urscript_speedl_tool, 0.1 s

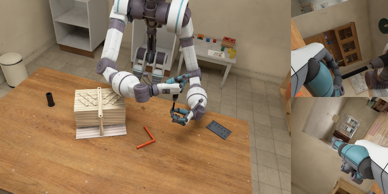R 272 710 1006, 65 -13 75, 75 -8 -66, 0, tips 86 116 98, 32 54 86, 7 46 73. L 220 924 939, -95 -30 3, 3 3 100, 0, tips 24 -50 133, 28 -65 135, 9 -55 83. Base. Camera 1150, 6 65 75, 100 -8 0

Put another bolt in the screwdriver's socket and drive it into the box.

speedl(in_tool([0.000, 0.000, 0.000, 0.00, 0.00, 0.00]), a=5) # right
rq_move(255) # right
set_thumb([0.000, 0.000, 0.000]) # right
set_index([0.000, 0.000, 0.000]) # right
set_middle([0.000, 0.000, 0.000]) # right
speedl(in_tool([0.000, 0.000, 0.000, 0.00, 0.00, 0.00]), a=5) # left
rq_move(255) # left
set_thumb([0.000, 0.000, 0.000]) # left
set_index([0.000, 0.000, 0.000]) # left
set_middle([0.000, 0.000, 0.000]) # left
set_base([0.000, 0.000, 0.00])
